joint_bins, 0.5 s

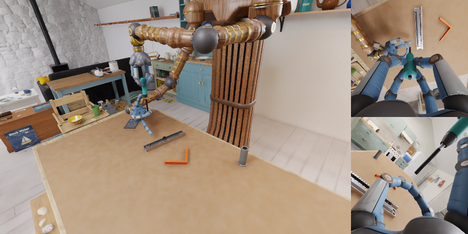R joints 66 25 -63 65 122 -97 -12, 615 -226 196, 9 98 18, 100 -9 0, 0, tips 0 -7 163, 140 0 162, 0 8 163, -140 0 162. L joints -1 88 -83 86 86 -97 21, 603 -219 423, 2 0 -100, -42 91 -1, 29, tips 0 25 178, 23 0 178, -1 -24 178, -26 0 178. Torso joints 453. Base. Camera 1161 658 737, -59 -65 -49, -71 70 -7

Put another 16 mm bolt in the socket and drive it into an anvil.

128 128 128 128 128 128 128 0 128 128 128 128 128 128 127 128 127 128 128 128 128 128 128 128 128 128 128 18 128 128 128 128 128 128 128 128 128 128 128 128 128 128 128 128
